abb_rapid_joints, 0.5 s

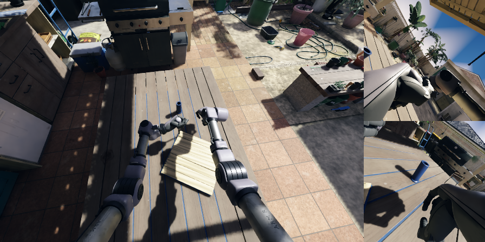R joints 43 -8 42 12 -52 -30, 684 -135 820, 0 1 -100, 87 49 0, 5, tips 15 32 108, 22 61 110, 5 44 74, -11 40 66, -27 37 59. L joints 31 -4 53 96 -72 -8, 567 -40 961, -36 -93 10, -93 35 -8, 0, tips 35 -63 104, 21 -37 69, 5 -36 69, -11 -32 63, -26 -32 57. Torso joints 578. Base. Head 0 60. Camera 227 0 1595, 50 0 -87, 0 -100 0
T_ROB_R: MoveAbsJ [42.6,-8.0,42.1,11.9,-51.6,-30.2], vmax, fine, tool0;
T_ROB_R: g_MoveTo 5.5;
T_ROB_R: Set_thumb [15.4,31.9,108.4];
T_ROB_R: Set_index [22.1,61.0,109.7];
T_ROB_R: Set_middle [5.0,43.6,74.2];
T_ROB_R: Set_ring [-11.3,40.3,65.7];
T_ROB_R: Set_little [-27.0,37.3,59.5];
T_ROB_L: MoveAbsJ [30.8,-3.8,53.5,96.3,-72.4,-8.4], vmax, fine, tool0;
T_ROB_L: g_MoveTo 0.0;
T_ROB_L: Set_thumb [35.2,-62.5,103.5];
T_ROB_L: Set_index [21.0,-36.6,69.4];
T_ROB_L: Set_middle [5.0,-35.7,68.7];
T_ROB_L: Set_ring [-10.6,-31.8,63.2];
T_ROB_L: Set_little [-26.0,-32.4,57.4];
Set_torso [578.2];
Set_base [0.0,0.0,0.0];
Set_head [-0.1,60.0];

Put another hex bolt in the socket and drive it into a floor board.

T_ROB_R: Set_thumb [15.5,32.0,108.7];
T_ROB_R: Set_index [21.9,61.0,110.0];
T_ROB_R: Set_middle [5.0,43.8,73.4];
T_ROB_R: Set_ring [-11.4,40.4,65.5];
T_ROB_R: Set_little [-27.2,37.1,58.8];
T_ROB_L: MoveAbsJ [31.5,-3.7,52.3,96.6,-72.4,-8.7], vmax, fine, tool0;
T_ROB_L: Set_thumb [34.4,-64.7,102.1];
T_ROB_L: Set_index [19.0,-43.6,56.4];
T_ROB_L: Set_middle [8.0,-43.5,57.9];
T_ROB_L: Set_ring [-9.6,-44.5,55.2];
T_ROB_L: Set_little [-25.9,-41.2,48.7];
Set_base [-0.2,0.1,0.0];
